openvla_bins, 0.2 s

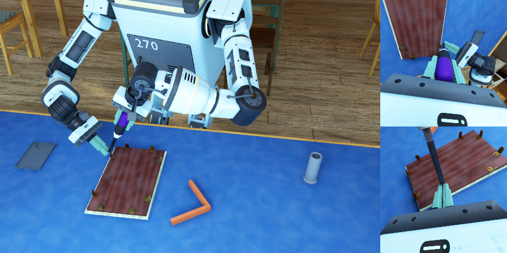R -295 86 1262, 69 71 13, -42 53 -74, 1. L -214 -11 1148, -42 60 68, -87 -47 -13, 32. Base. Camera 878, 0 -81 -59

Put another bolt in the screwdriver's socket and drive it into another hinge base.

128 128 128 128 128 128 0 128 128 128 143 105 101 0 128 128 128
